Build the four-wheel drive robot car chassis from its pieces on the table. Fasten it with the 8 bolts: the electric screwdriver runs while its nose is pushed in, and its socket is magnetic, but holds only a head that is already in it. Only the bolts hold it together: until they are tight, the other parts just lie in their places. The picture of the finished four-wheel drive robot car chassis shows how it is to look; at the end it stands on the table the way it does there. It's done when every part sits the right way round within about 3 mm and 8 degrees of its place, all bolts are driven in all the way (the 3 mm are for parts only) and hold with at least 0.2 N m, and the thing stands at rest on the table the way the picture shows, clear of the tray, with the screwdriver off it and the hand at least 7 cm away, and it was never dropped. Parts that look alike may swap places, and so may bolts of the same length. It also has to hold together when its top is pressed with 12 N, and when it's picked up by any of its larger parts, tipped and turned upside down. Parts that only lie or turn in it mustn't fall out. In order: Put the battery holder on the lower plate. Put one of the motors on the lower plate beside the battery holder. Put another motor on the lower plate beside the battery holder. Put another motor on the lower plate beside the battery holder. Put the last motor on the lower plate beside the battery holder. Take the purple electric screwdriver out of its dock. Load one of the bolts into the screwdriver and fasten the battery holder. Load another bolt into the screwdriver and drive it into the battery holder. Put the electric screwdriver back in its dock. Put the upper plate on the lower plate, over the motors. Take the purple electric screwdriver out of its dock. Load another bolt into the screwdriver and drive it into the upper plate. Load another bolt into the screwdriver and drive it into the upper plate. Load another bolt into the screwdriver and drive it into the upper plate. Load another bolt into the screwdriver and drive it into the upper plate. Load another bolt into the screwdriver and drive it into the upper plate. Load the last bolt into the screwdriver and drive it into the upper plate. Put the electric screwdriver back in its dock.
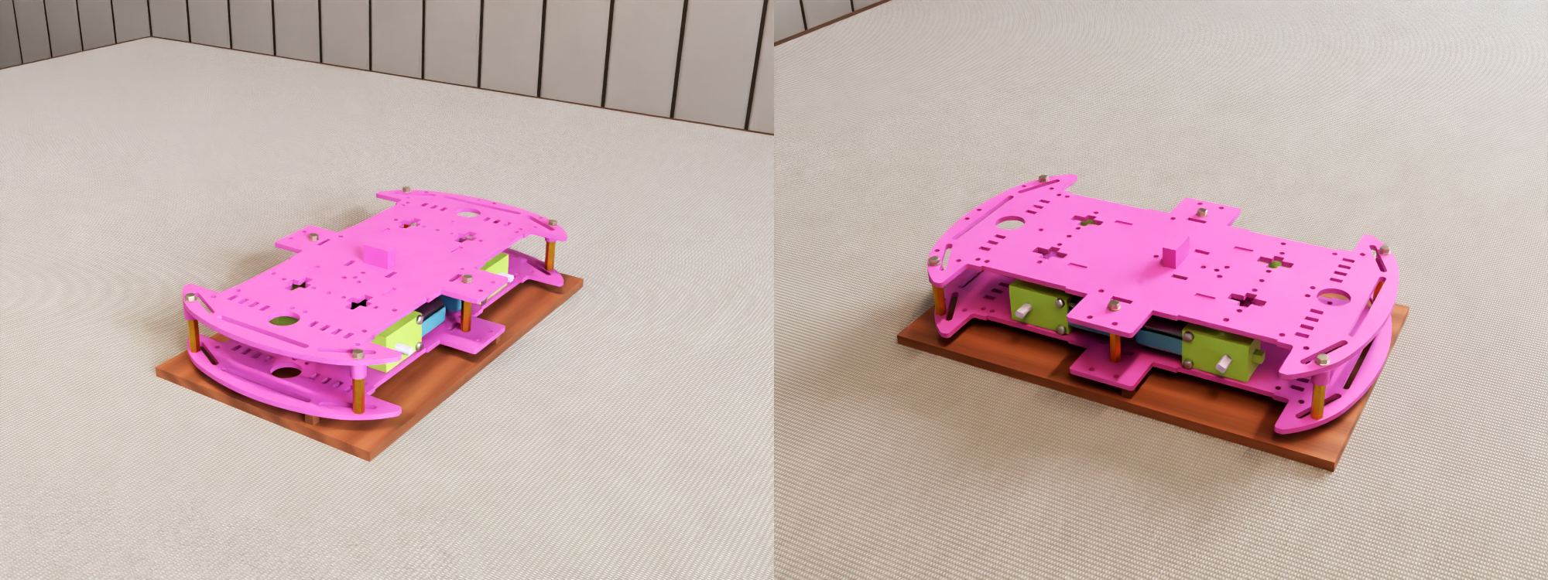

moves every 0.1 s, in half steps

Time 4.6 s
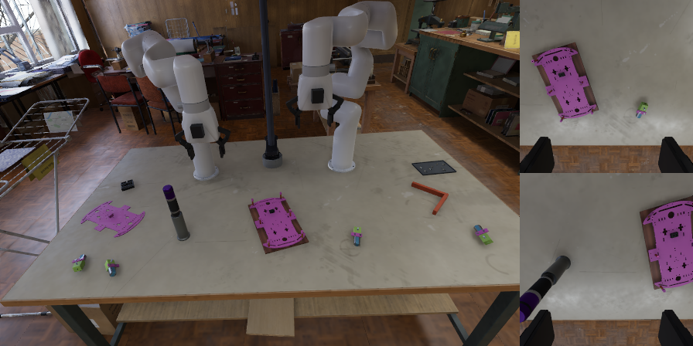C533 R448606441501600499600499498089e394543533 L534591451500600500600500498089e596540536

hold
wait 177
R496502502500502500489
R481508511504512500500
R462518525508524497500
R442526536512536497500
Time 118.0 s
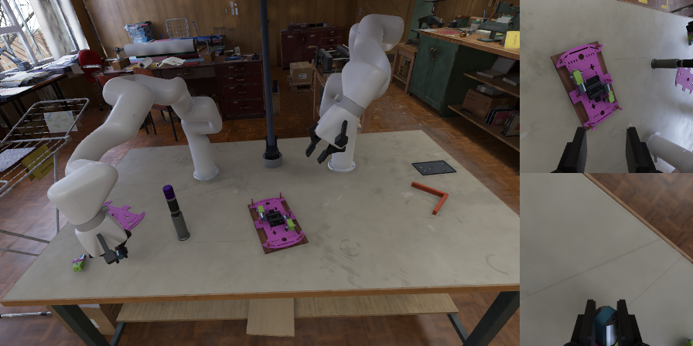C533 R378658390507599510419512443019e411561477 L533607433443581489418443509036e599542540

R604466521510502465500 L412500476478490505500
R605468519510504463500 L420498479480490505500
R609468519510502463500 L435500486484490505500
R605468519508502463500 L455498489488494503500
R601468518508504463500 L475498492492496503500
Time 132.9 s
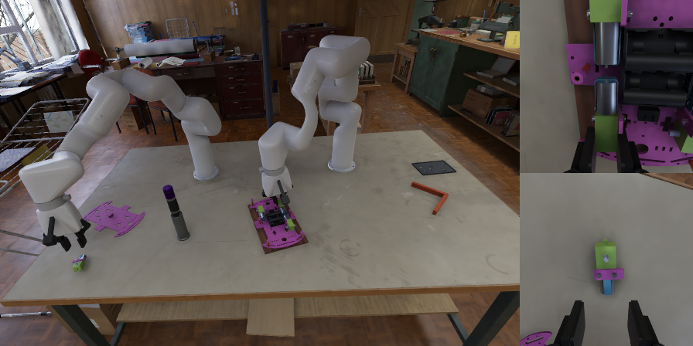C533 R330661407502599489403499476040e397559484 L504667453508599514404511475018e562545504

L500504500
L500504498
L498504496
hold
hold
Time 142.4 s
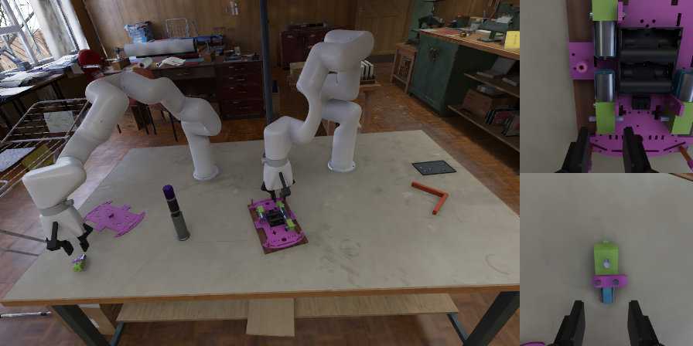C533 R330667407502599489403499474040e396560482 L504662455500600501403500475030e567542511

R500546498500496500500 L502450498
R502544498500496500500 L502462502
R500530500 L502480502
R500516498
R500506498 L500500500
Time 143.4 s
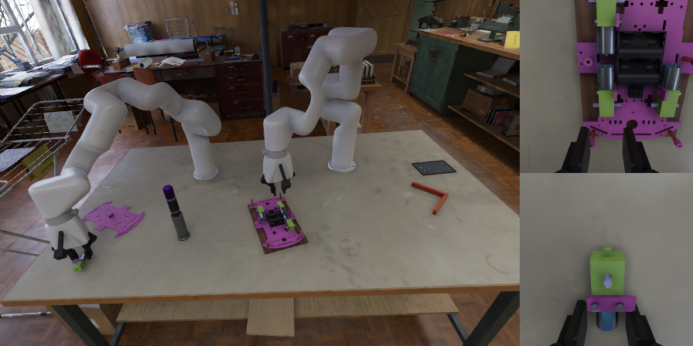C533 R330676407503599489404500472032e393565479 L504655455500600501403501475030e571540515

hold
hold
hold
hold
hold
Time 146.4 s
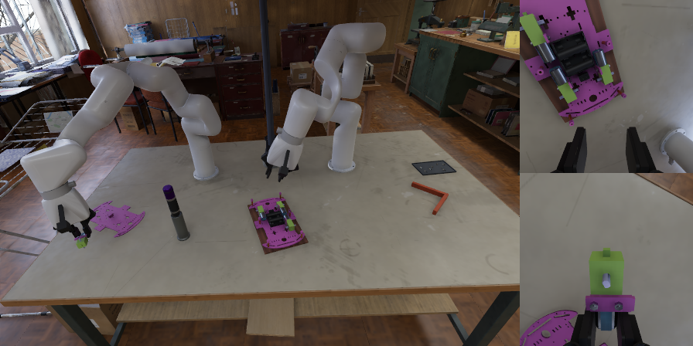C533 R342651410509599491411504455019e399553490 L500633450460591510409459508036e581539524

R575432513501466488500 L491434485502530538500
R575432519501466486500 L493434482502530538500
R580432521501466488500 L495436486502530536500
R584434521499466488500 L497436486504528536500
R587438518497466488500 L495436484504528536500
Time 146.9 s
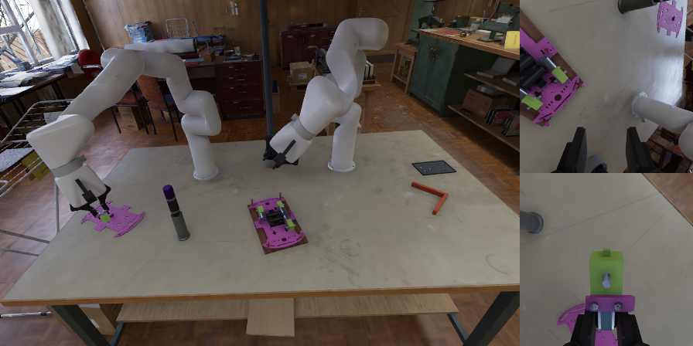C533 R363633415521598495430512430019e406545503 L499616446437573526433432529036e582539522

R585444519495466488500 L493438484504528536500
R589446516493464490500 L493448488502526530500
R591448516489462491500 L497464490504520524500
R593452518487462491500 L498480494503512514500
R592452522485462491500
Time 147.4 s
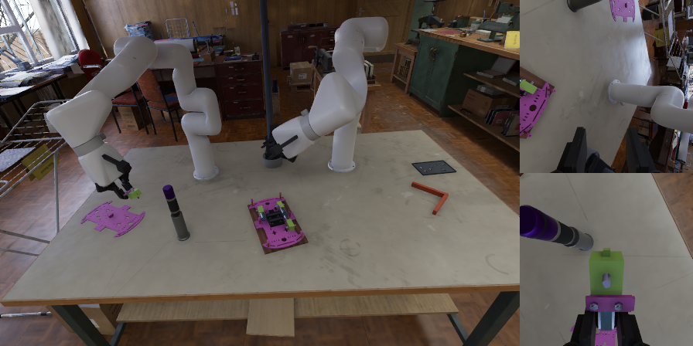C533 R386619420530595495458509410019e412540516 L497605443429559538454420538036e579540515

R594456522485462491500
R594456524483462491500
R594464524480462493500
R596468524476462496500
R596476522476462498500
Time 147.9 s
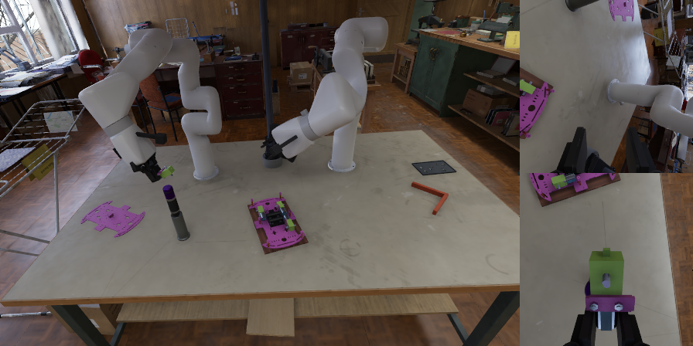C533 R411609426538592490492492401019e417539532 L497605443429559538454419538036e579540515

R600482524474462498500
R600482522472462500500e500508566
R598484522470462502500
R604488521468462502500
R610496523466462504500
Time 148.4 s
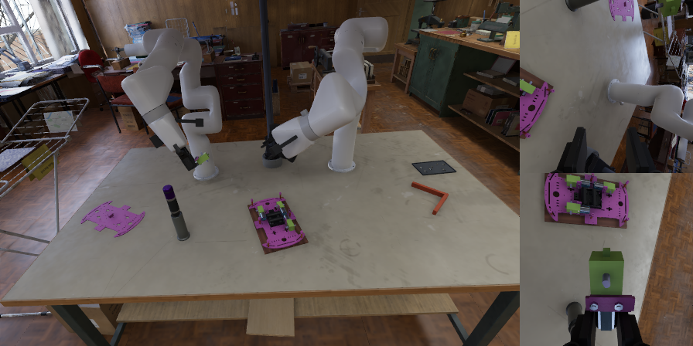C533 R439606432541589480527467410019e418541549 L497605443429559538454419538036e579540515

R606506523464462508500
R598512524463462510500
R598518524459462513500
R592522522459464513500
R590526522461464513500
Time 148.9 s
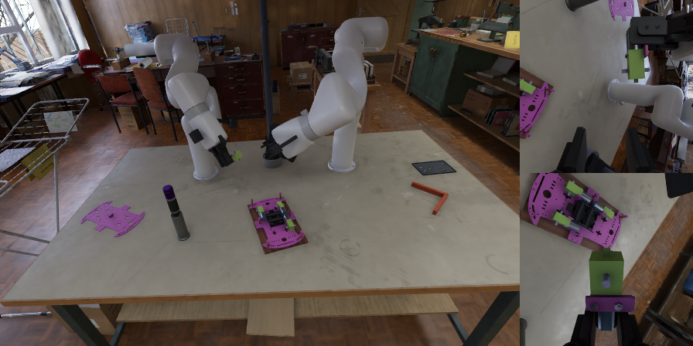C533 R464610438542584464559445440019e414545560 L497605443429559538454419538036e579540515

R584528521465468512500
R565520514472476508500e492500499
R545514511480484505500
R520506505490492503500
hold
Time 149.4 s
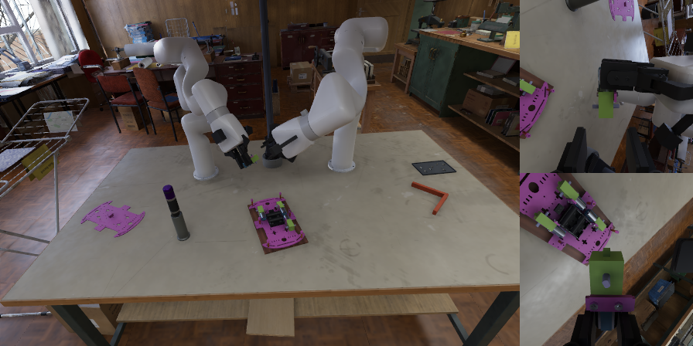C533 R477614441543579456571440462019e412545560 L497605443429559538454420538036e579540515

hold
hold
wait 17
L498502502
L489512509500500498500
L477522516
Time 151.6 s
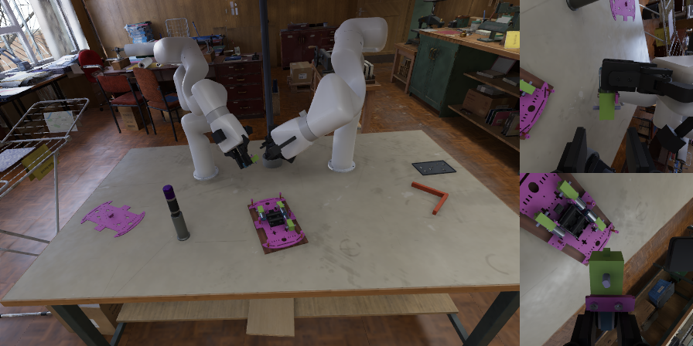C533 R477614441543579456570440462019e412545560 L496607444429559539454420538036e579540515

L471524520
L473524516500500498500
L471522516
L471524516500500498500
L481516509498500498500
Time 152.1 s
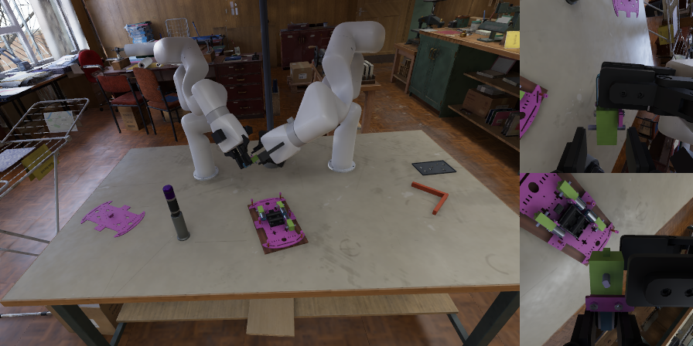C533 R477614441543579456570440462019e412545560 L489613448430560539453420538036e577540514

L490506507
L498502502
hold
L500500500500498500464
hold
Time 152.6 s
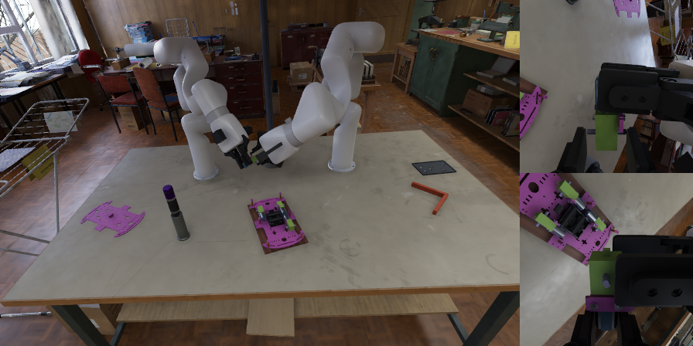C533 R477614441543579456570440462019e412545560 L488614449430561538452421538036e577540515

L500500500500500500500
hold
hold
hold
hold
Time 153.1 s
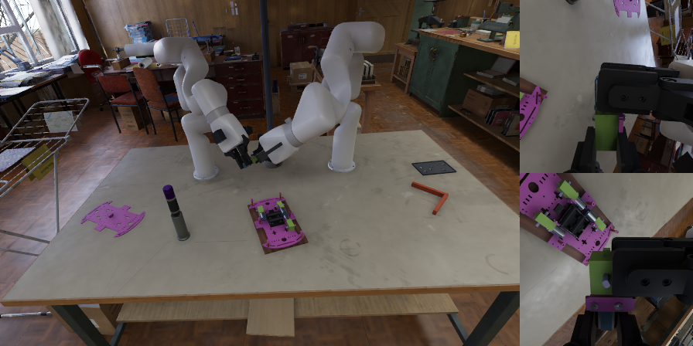C533 R477614441543579456570440462019e412545560 L488614449430561538452421538018e577540515

hold
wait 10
R500500500498500500517
hold
hold
hold
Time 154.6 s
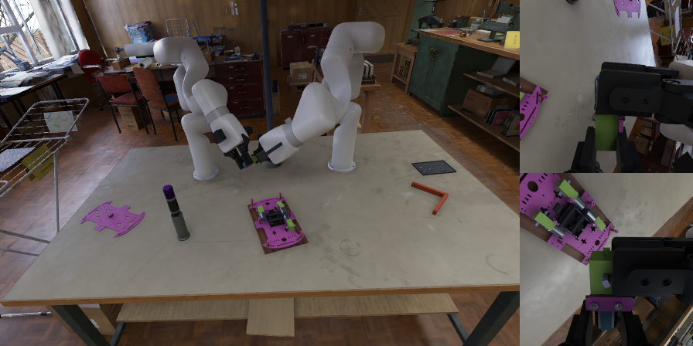C533 R477614441543579455570440462030e411545560 L488614449430561538452421538018e577540515

hold
hold
R498494502
R489480509
R477462518502500500500
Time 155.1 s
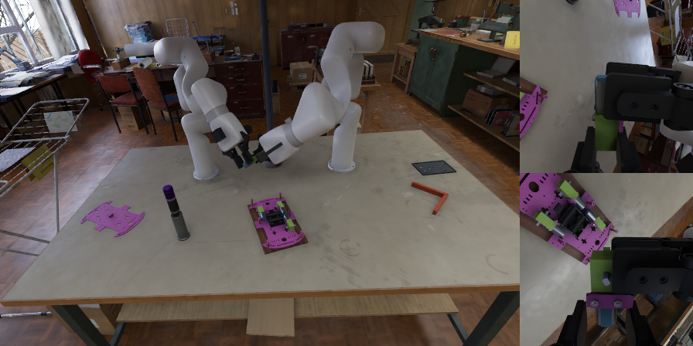C533 R476612442543578455570440462036e411546562 L488614449430561538452421538018e576540515

R469448524504504498500
R469446512508512495524 L500502498498504500500
R468462470521534491500 L502508494490514501500
R471484430537554486500 L503518488482528499500
R478496411543564483500 L505528482476540500500
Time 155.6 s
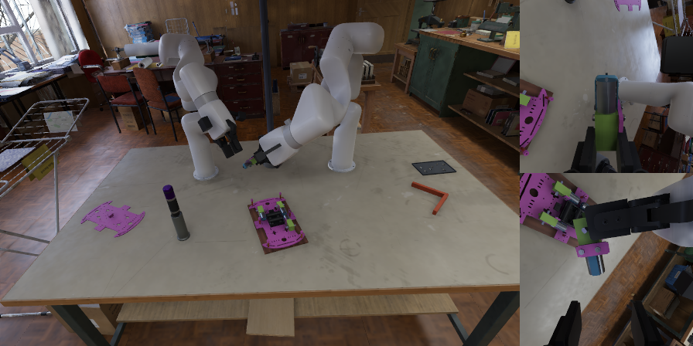C533 R469602440540581457559441445046e416547564 L488615448433562540455423545018e574541512

R480502413541566481500 L505534478472548498500
R475504427539568483500 L504536476468552498500e459518461
R468506442535566486500 L504534474466554500500
R469504462527556488500 L504534476466554500500
R471508480522546493500 L504534474466552498500
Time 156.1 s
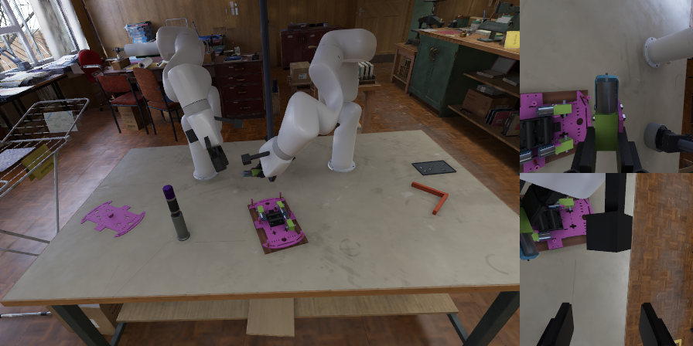C533 R461603420529590468500466406060e423540544 L489625441456577547488443582018e565545502

R477506489516534495500 L504534476468552498500
R480506493514528495500 L506536474468552498500
R475508492516534495500 L508536471466554500500
R469508490518544495500 L506534472466554500500
R457512485524558494500 L506534474466554498500
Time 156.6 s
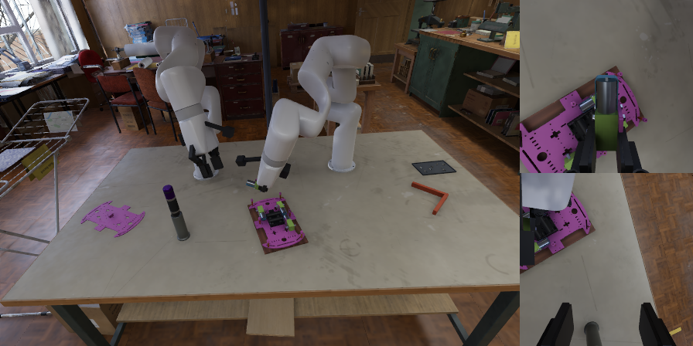C533 R454605418524593472466481408060e424539539 L491634434477590537531470590018e560548498

R451512483526562494500 L504536476466552498500
R451508483522560497500 L504534472464554500500
R463506486516548499500 L502534472466552500500
R473506490512536499500 L500534472466552500500
R478506493510530499500 L502534472466552498500
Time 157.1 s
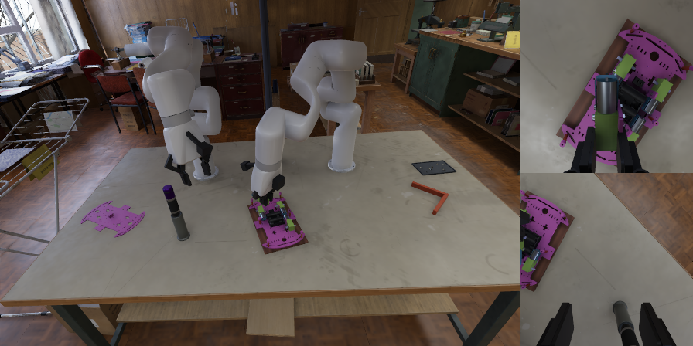C533 R443607414516597480427498432060e424539532 L492643427491598516572495570018e558549498

R474506496512534499500 L506536472466552498500
R462508498514546499500 L506536472466552500500e499494516
R446510507516560501500 L506540476468548502500
R435510516518570503500 L507542478470542502500
R430516535520574503500 L505542488482524501500
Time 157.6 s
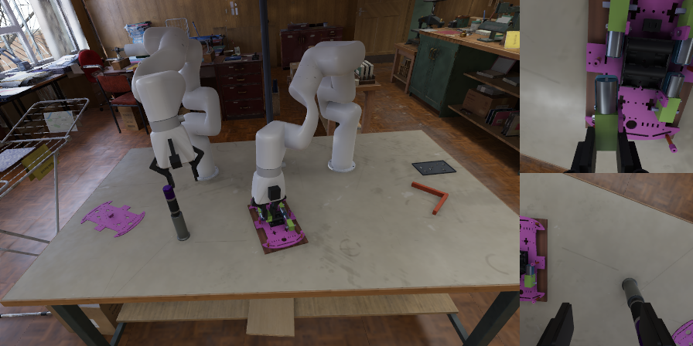C533 R432610415509599488404505473060e423539529 L493654419493599490595510530018e557548500

R423518545518576505500 L502536498492510501500
R427516551514570507500e517502521 L502522502
R443514546512558505500
R458510535510544505500
R471508522506528504500
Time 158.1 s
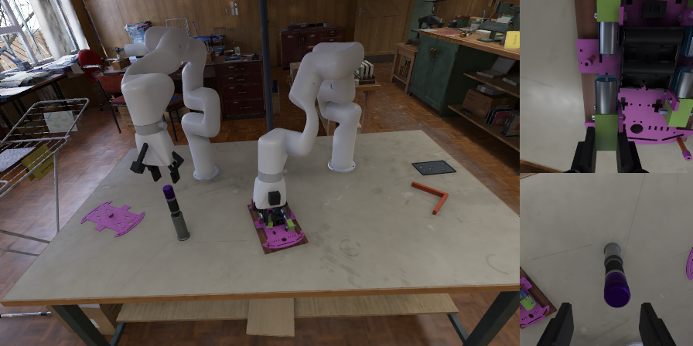C533 R415614426501600498405501531060e426539533 L494659419492599487596511525018e556549499

R487502511504512502500
hold
hold
hold
hold
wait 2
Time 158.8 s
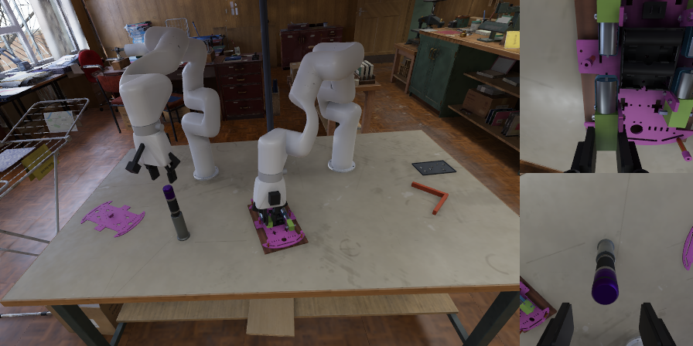C533 R413614428500600500407500536060e426539533 L494659419492599487596511525018e556549499

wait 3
L500506498
L500518496
L502532496
L500534498
L500528498
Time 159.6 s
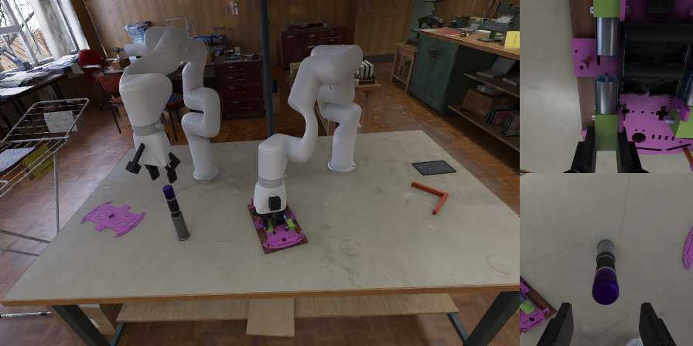C533 R413614427500600500407500536060e426539533 L493664419492599487596511525018e554551497

L502518500
L502508500
L500504502
hold
L500502502
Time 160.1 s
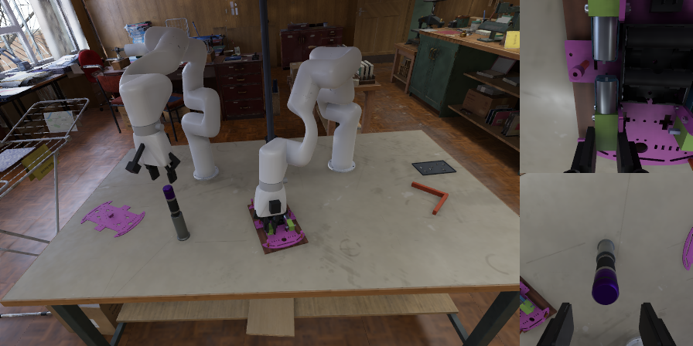C533 R413614427500600500407500536060e426539533 L494667419492599487596511525018e553552496

hold
L502500504
L502502504504500498500
L498502500510500493500
L500506494515500491500
L500506494517502489500
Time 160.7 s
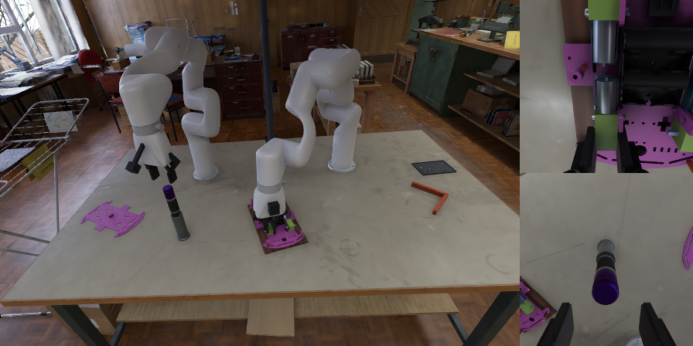C533 R413614427500600500407500536060e426539533 L493668419496600493596505526018e552554494

L500506496513502491500
L500506498508500495500
hold
hold
hold
hold
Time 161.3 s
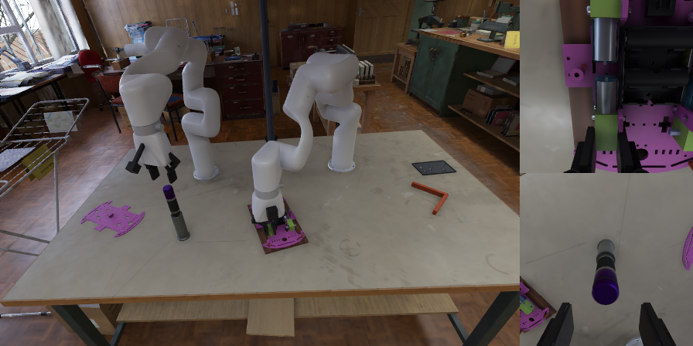C533 R413614427500600500407500536060e426539533 L493669418500600500597500526018e550556491

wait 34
L500500500500500500514
L500500500500500500512
hold
hold
hold
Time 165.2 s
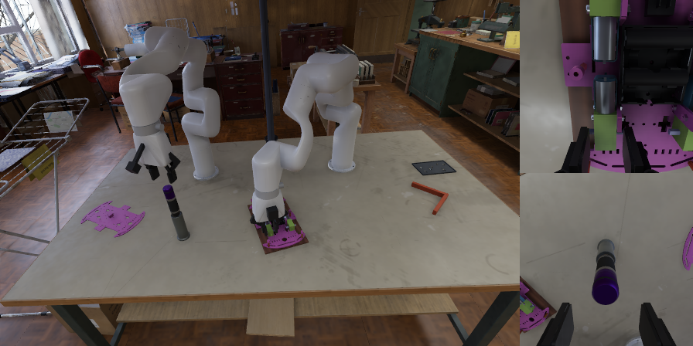C533 R413614427500600500407500536060e426539533 L493669418500600500597500526030e550556491

hold
L500490500
L502470502
L506448504500498500500
L515436509504494500500
L535446522510486501479
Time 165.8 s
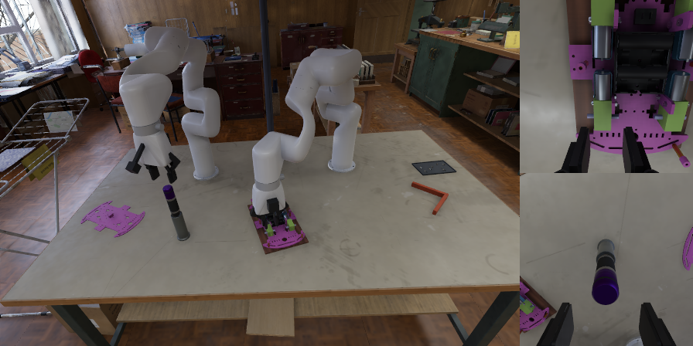C533 R413614427500600500407500536060e426539533 L494661419500600500596500527030e554553495

L564468536520472503500
L585494549526462502500
L594502552530458504500
L594502552530458504500
L597504550530458504500
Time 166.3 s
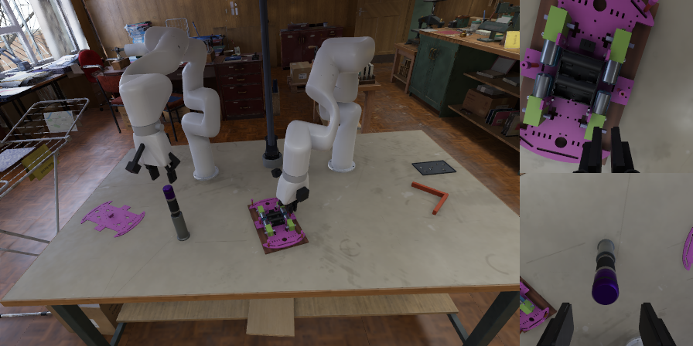C533 R413614427500600500407500536060e426539533 L516656431493598521582494556009e565546501

L596502552528460504500
L598496552528458502500
L594496554528458500500
L592500554526460496500
L594502556524462492500
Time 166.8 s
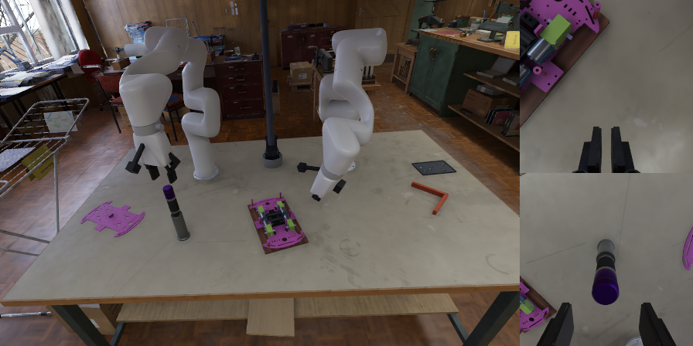C533 R413614427500600500407500536060e426539533 L541656445481590539556478580009e576541507

L596498554521462489500
L597496550519462487500
L597498546519464485500
L597500546519464485500
L597500550519464485500
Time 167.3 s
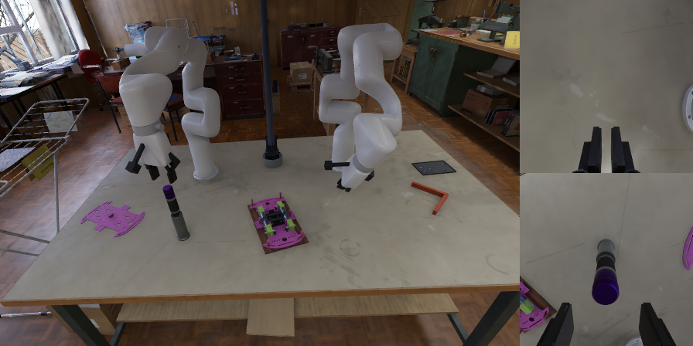C533 R413614427500600500407500536060e426539533 L563655456476586546527461588009e584539516

L598502552517464483500
L598504556515464481500
L592502554513466481500
L594502554511464481500e525500538
L591502550509464479500
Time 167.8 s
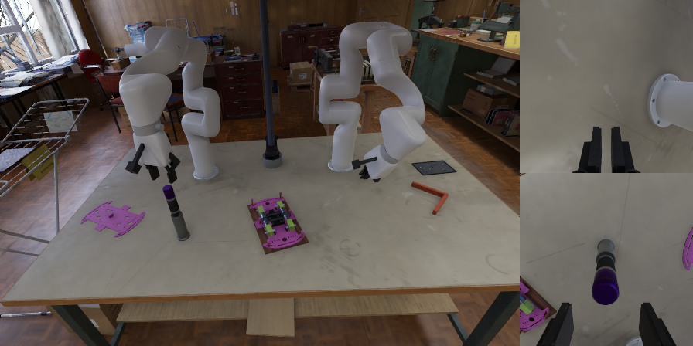C533 R413614427500600500407500536060e426539533 L591656472472583548486447584009e589539525

L593500548507464478500
L595498548506464476500
L595500546504464476500
L597500548504464474500
L595496546502466476500
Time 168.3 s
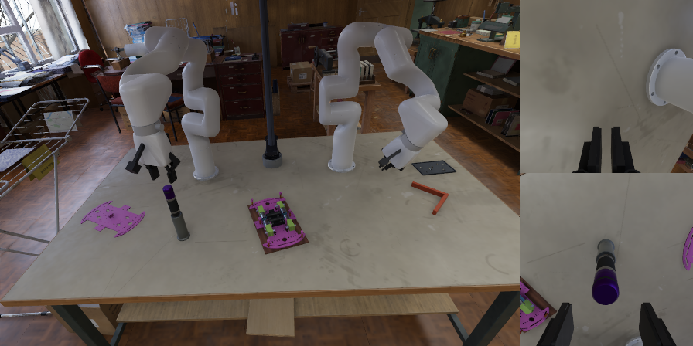C533 R413614427500600500407500536060e426539533 L616656485474587543449450570009e591540535

L597496546500464476500
L601500548496462476500
L597502548494462476500
L595498550490460477500
L596496552486460477500
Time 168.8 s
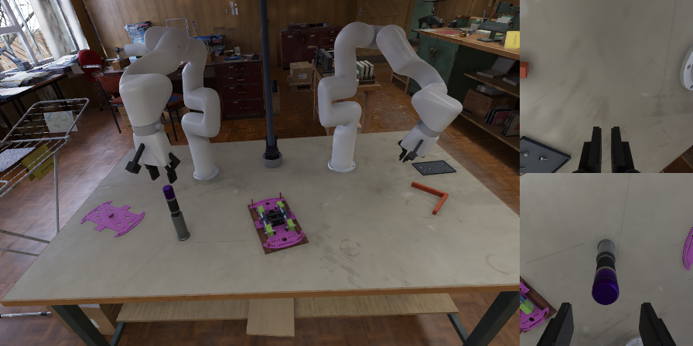C533 R413614427500600500407500536060e426539533 L641656498478593531419465547009e590540541

L596498552484460477500
L595502550482460475500
L599502546480458475500
L599502544480460477500
L599500542482462477500
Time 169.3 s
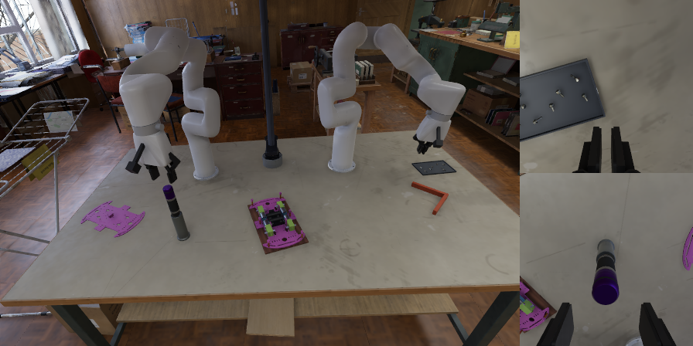C533 R413614427500600500407500536060e426539533 L666656511489599510402488517009e589540542

L585502537485466481500
L568500528489474485500
L543498517493484488500
L522498507
hold
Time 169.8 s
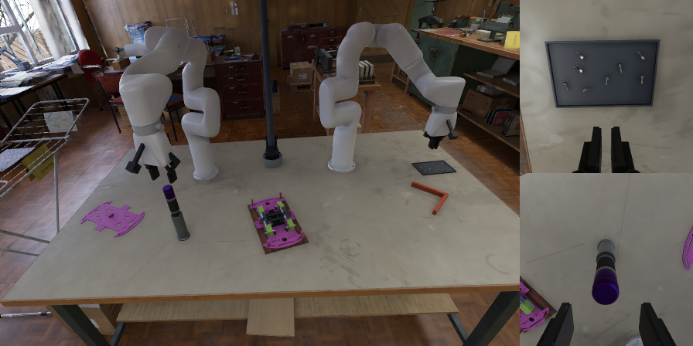C533 R413614427500600500407500536060e426539533 L681656518499600500400499497009e593540535

hold
L500500498
hold
hold
hold
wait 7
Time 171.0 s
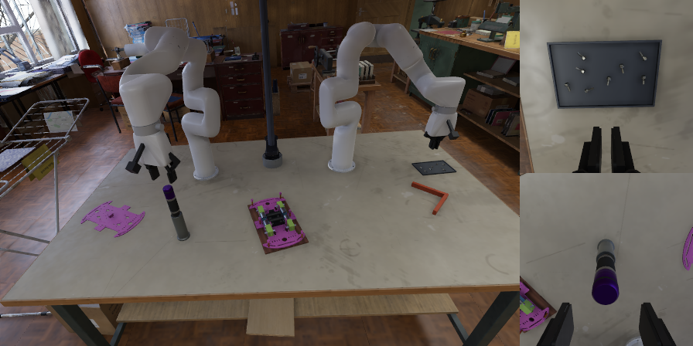C533 R413614427500600500407500536060e426539533 L681656518500600500400500497009e593540535

R500506500
R502522498
R502538498
R502548500500500500500
R500550500
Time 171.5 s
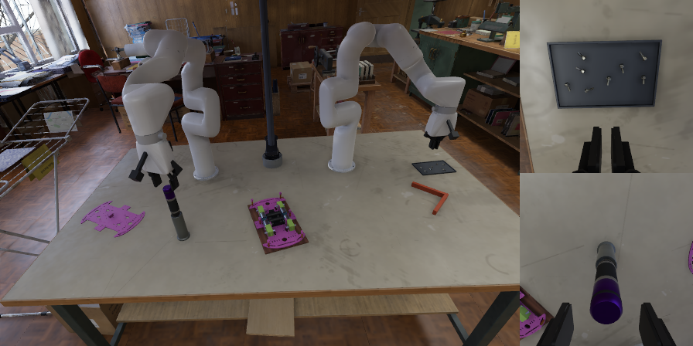C533 R413620427500600500407500536060e425539531 L681656518500600500400500497009e593540535

R502554500
R500550500498500500500
R502546502
R502536502
R502524500
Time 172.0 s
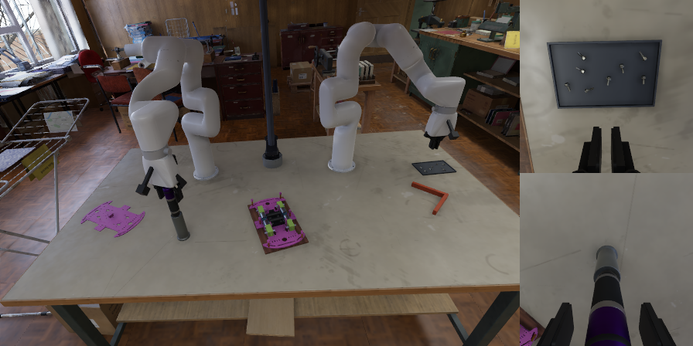C533 R414634427500600499407500536060e424539528 L681656518500600500400500497009e593540535

R500512498
hold
R500500500
R500498500500500500460
R500500500500500500460
R500500500500500500460
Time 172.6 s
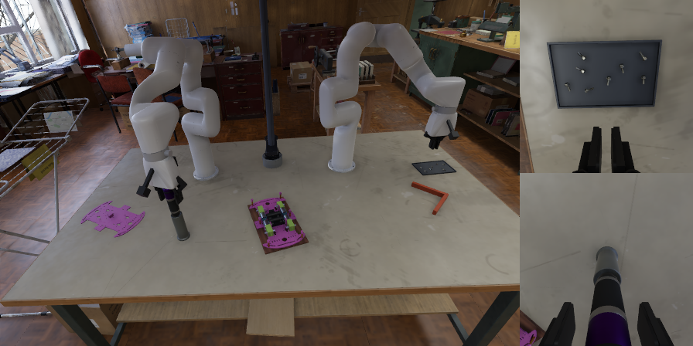C533 R414635427500600499407500536053e423539528 L681656518500600500400500497009e593540535

R500500500500500500460
R500500500500500500460
R500500500500500500465
R500500500
hold
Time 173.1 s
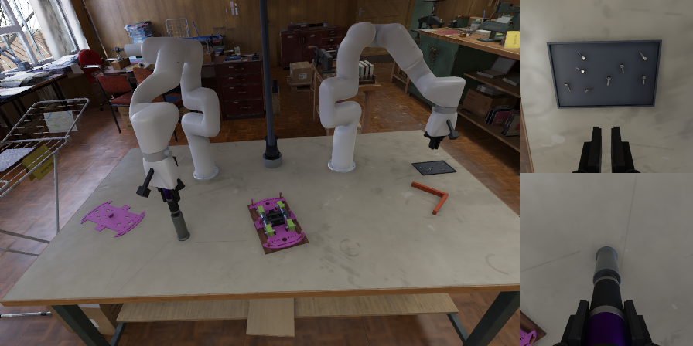C533 R414635427500600499407500536031e423539528 L681656518500600500400500497009e593540535

hold
hold
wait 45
R500494500 L500504498502502500500
R500476498 L499520488512508499500
R498452498 L498540476522516499500
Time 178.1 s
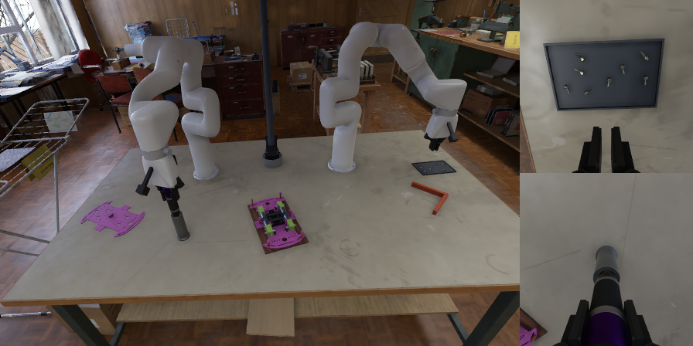C533 R414632427500600499407500536031e424539528 L681659516500600505400500501009e594540532

R496424498 L498554470528520498500
R496410500 L501558478526518498500
R500404498 L497554488516512499500
R506408498 L498542498
R518410495500500498500 L498522502
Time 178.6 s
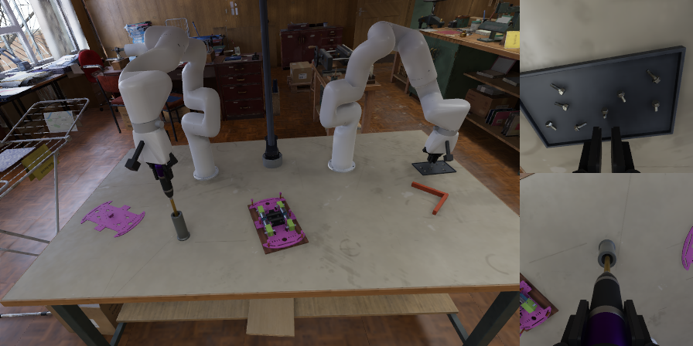C533 R414609427500600499407500536031e426539533 L681672513502598520401500512009e601543508

R534420494500500496500 L500508500
R561454488501500492500 L502500502500500498500
R589486484503500486500
R607506483503500484500
R605506485501500486500
